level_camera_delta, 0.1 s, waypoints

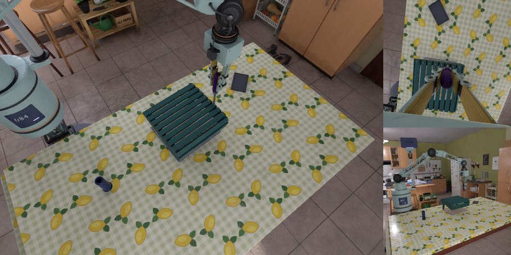R 112 713 633, 0 100 0, 63 0 -78, 30. Base. Camera 1050, 0 87 50, 100 0 0

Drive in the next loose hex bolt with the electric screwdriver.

R500504500500502500470 B500500500
